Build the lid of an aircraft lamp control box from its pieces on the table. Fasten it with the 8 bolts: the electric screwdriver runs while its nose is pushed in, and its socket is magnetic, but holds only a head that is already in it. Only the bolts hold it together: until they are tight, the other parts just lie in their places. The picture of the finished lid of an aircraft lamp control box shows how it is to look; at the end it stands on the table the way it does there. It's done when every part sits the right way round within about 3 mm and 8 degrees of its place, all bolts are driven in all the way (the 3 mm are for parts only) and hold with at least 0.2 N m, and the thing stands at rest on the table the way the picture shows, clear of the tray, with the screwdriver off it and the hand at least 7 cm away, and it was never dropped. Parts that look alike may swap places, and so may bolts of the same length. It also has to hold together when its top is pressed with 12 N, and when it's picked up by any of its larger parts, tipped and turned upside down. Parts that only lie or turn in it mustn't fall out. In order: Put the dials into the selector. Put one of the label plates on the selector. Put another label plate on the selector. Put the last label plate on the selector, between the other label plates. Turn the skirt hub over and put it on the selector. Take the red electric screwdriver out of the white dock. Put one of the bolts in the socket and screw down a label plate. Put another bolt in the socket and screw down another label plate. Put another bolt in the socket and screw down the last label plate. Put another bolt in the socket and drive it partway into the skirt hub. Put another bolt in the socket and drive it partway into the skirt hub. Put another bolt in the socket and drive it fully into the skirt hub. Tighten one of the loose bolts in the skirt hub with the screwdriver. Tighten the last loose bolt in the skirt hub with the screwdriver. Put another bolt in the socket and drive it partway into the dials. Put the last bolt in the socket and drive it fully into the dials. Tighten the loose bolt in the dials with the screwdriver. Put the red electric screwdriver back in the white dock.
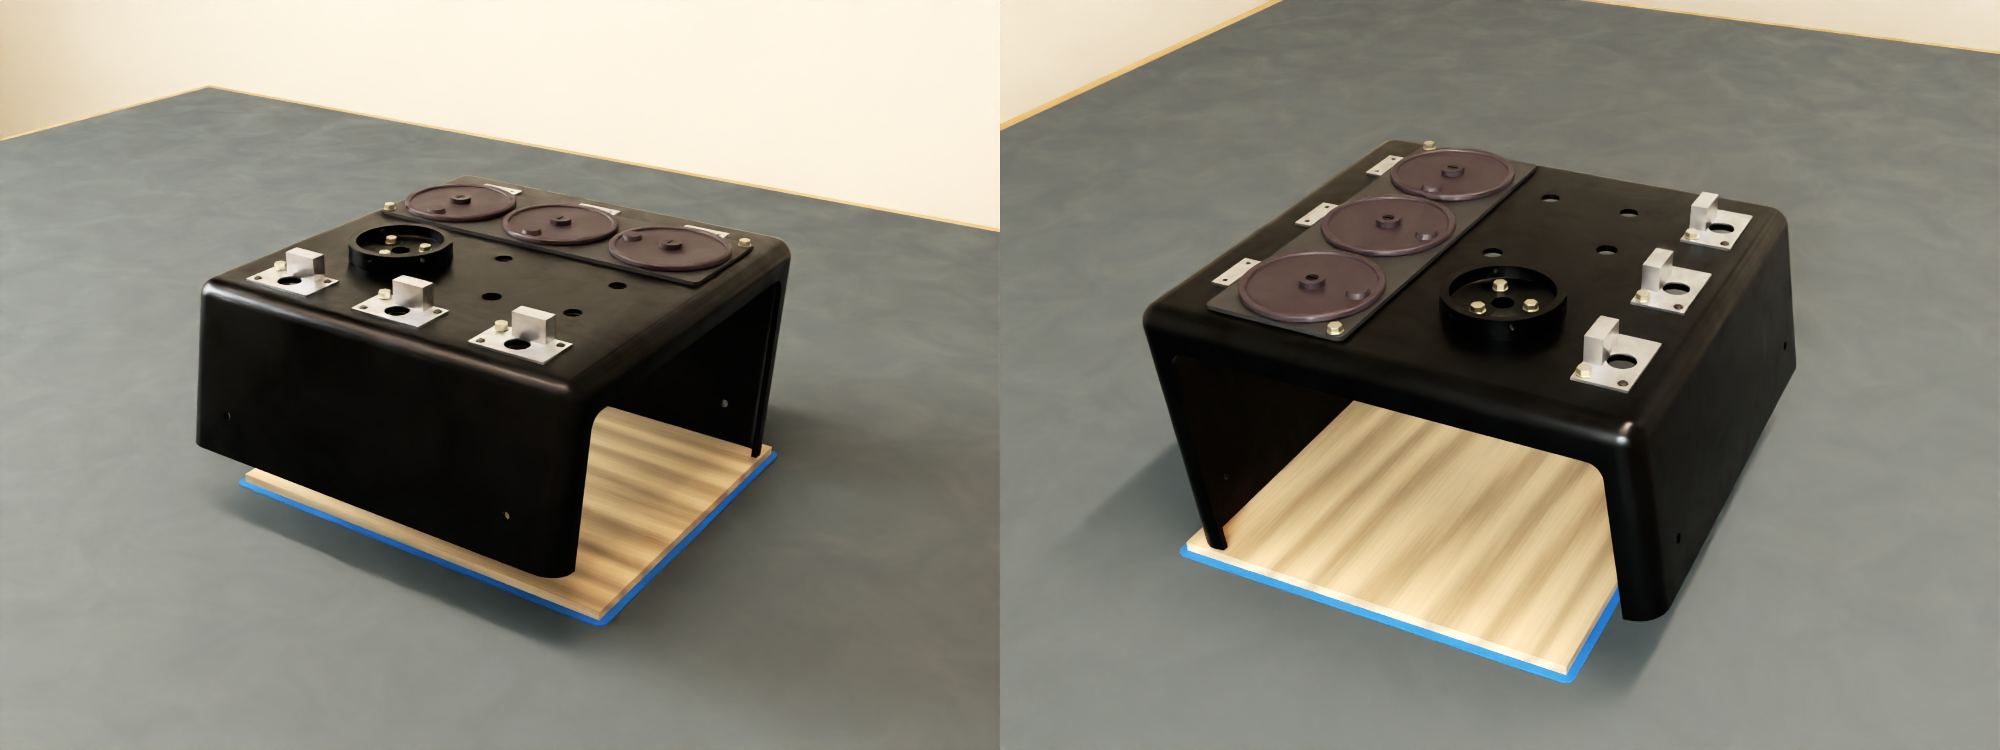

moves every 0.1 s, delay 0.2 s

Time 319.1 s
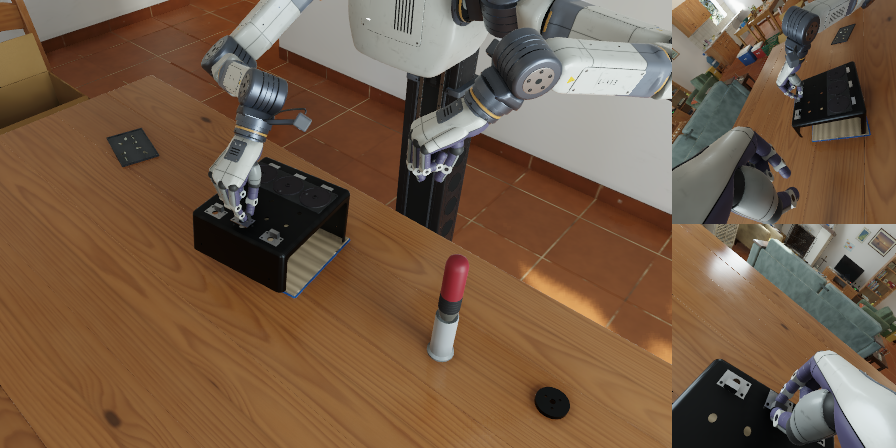C541 R457673456505600492444496417000t515537624i516555625m507545563r490543556l478542551e438647555 L536634434500600500600500495004t516467624i516439625m506457574r490460566l478460559e635600456

R500502500
hold
hold
hold
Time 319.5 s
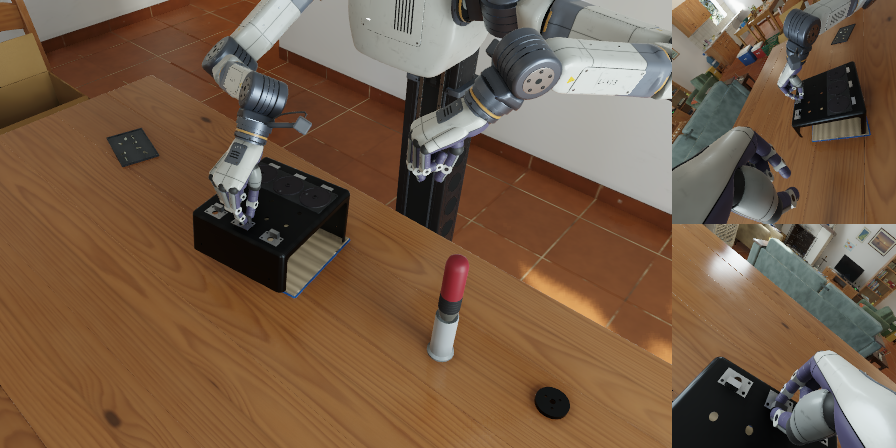C541 R457674456505600492444496417000t515537624i516555625m507545563r490543556l478542551e438647555 L536634434500600500600500495004t516467624i516439625m506457574r490460566l478460559e635600456

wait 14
R500501501
hold
R499502501501501500500
R499503501
R500503501
hold
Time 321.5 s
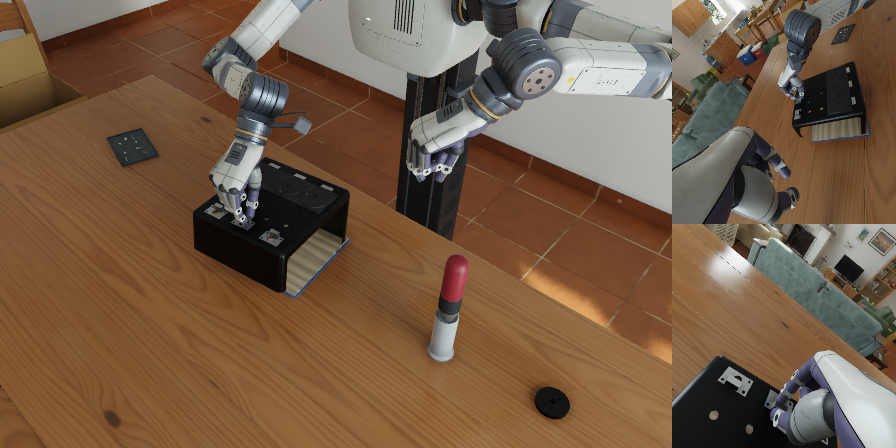C541 R457674456505600492444496418000t515537624i516555625m507545563r490543556l478542551e438647556 L536634434500600500600500495004t516467624i516439625m506457574r490460566l478460559e635600456

R500502500
hold
R501501500
hold
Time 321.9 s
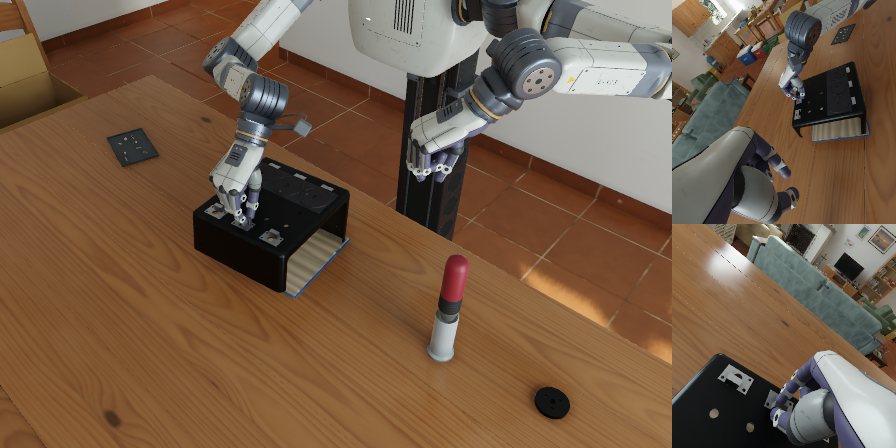C541 R457675456505600492443497418000t515537624i516555625m507545563r490543556l478542551e438648556 L536634434500600500600500495004t516467624i516439625m506457574r490460566l478460559e635600456

R501501501
hold
R499501502
R498501501
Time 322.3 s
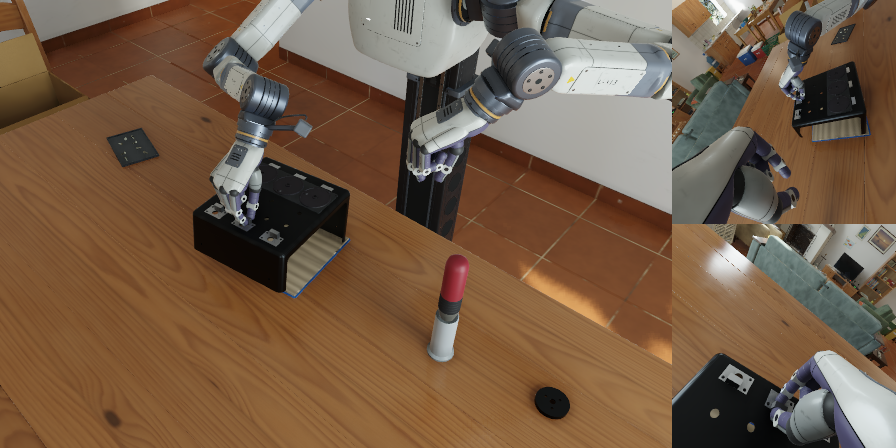C541 R457675456505600492443497418000t515537624i516555625m507545563r490543556l478542551e439648556 L536634434500600500600500495004t516467624i516439625m506457574r490460566l478460559e635600456

R498501499
R499501498
R500501498
R501501498
